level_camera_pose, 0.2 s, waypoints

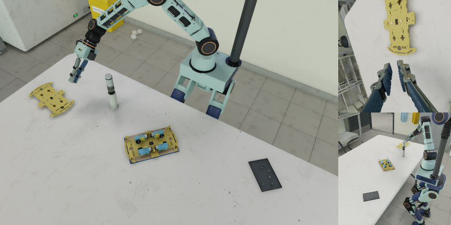R -450 914 959, -45 71 -54, 35 69 63, 16. Base. Camera 1830, 3 77 63, 100 -3 0
R388729490455571446535569563016 B500500500

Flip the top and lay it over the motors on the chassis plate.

R379735496452567444537574557016
